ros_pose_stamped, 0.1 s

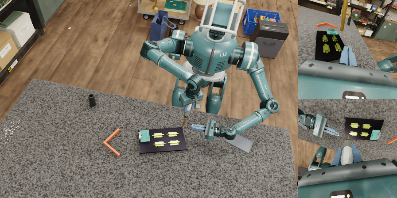R 467 -77 309, -1 0 -100, 59 -81 0, 27. L 442 -16 109, -10 -97 -21, -99 10 0, 2. Base. Camera 1270 -137 1359, -61 -12 -79, -23 97 3
right_pose: {position: {x: 0.4674, y: -0.0768, z: 0.3093}, orientation: {x: -0.951, y: -0.310, z: 0.004, w: 0.000}}
right_gripper: {position: 0.0272}
left_pose: {position: {x: 0.4417, y: -0.0156, z: 0.1093}, orientation: {x: 0.522, y: -0.576, z: 0.421, w: 0.467}}
left_gripper: {position: 0.0018}
base: {forward: 0.0000, left: 0.0000, turn_left: 0.000}

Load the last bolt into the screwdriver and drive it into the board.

right_pose: {position: {x: 0.4496, y: -0.0388, z: 0.3094}, orientation: {x: -0.969, y: -0.248, z: 0.000, w: 0.003}}
right_gripper: {position: 0.0002}
left_pose: {position: {x: 0.4415, y: -0.0154, z: 0.1096}, orientation: {x: 0.522, y: -0.576, z: 0.422, w: 0.467}}
left_gripper: {position: 0.0030}
